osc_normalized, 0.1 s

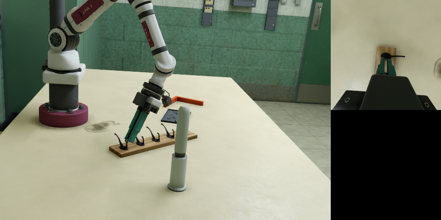R 240 -245 801, -38 -28 -88, -59 81 0, 6. Camera 238 -1351 1252, 9 95 -31, 99 -7 8

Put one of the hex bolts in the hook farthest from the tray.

[-0.002, 0.000, -0.006, 0.000, 0.000, 0.000, 1.00]
